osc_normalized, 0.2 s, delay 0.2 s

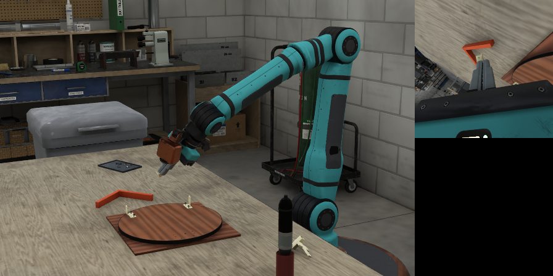R 597 -40 102, 54 -35 -77, -32 76 -57, 0. Camera 1220 1724 644, -39 -89 -23, -91 41 -2

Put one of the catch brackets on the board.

[0.056, 0.228, -0.006, -0.105, 0.159, 0.120, 0.99]
